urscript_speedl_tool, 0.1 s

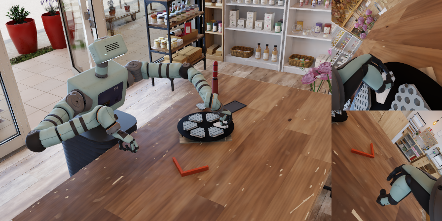R -219 860 1211, 0 100 0, 89 0 -45, 18, tips 14 18 91, 14 60 92, 5 36 62. L 257 966 1556, -1 100 -1, -82 -2 -58, 0, tips 15 -30 90, 16 -46 92, 6 -38 54. Base. Camera 1007, -3 48 88, 100 7 0

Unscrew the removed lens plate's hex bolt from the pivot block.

speedl(in_tool([0.000, 0.000, 0.000, 0.00, 0.00, 0.00]), a=5) # right
rq_move(198) # right
set_thumb([0.000, 0.000, 0.000]) # right
set_index([0.000, 0.000, 0.000]) # right
set_middle([0.000, 0.000, 0.000]) # right
speedl(in_tool([0.000, 0.000, 0.000, 0.00, 0.00, 0.00]), a=5) # left
rq_move(239) # left
set_thumb([0.000, 0.029, 0.001]) # left
set_index([-0.010, -0.025, 0.000]) # left
set_middle([0.000, 0.000, 0.000]) # left
set_base([0.000, 0.000, 0.00])
